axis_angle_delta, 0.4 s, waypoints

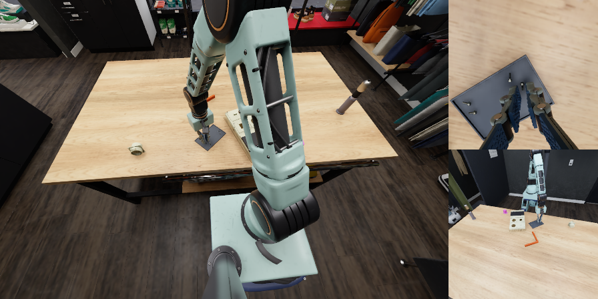R 423 188 794, -1 0 -100, -48 88 0, 12. Base. Camera -13 129 1427, 50 -5 -87, -9 -100 0

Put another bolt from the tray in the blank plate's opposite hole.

position: -0.1 0.0 -1.2; rotation: -0.15 -0.03 -0.99 0.6; gripper: 1.1
base: 0.0 0.0 0.0
